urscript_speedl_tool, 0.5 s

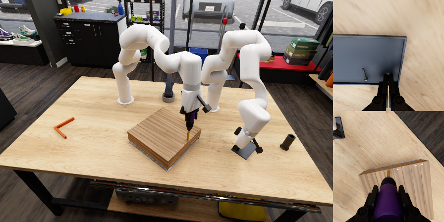R 132 539 637, 9 99 -12, -80 0 -61, 36. L 425 777 654, -12 98 13, -72 0 -70, 2. Camera 807, 2 63 78, 100 -3 0

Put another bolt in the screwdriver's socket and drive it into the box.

speedl(in_tool([0.000, 0.000, 0.000, 0.00, 0.00, 0.00]), a=5) # right
rq_move(255) # right
speedl(in_tool([0.000, 0.000, 0.000, 0.00, 0.00, 0.00]), a=5) # left
rq_move(255) # left
